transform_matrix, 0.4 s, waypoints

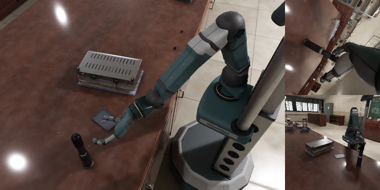R 399 547 174, 88 36 -33, -38 92 -2, 90, tips 15 -5 125, 21 99 126, 4 100 125. Base. Camera 13 847 944, 34 -53 -78, -84 -53 -1
matrix: -0.294 -0.384 0.875 0.399 -0.142 0.923 0.357 0.547 -0.945 -0.019 -0.326 0.174; gripper: 0.090; thumb: 0.015 -0.005 0.125; index: 0.021 0.099 0.126; middle: 0.004 0.100 0.125
base: 0.000 0.000 0.000

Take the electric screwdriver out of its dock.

matrix: -0.069 -0.455 0.888 0.401 -0.138 0.886 0.443 0.616 -0.988 -0.092 -0.124 0.182; thumb: 0.015 -0.006 0.124; index: 0.021 0.100 0.126; middle: 0.004 0.099 0.126
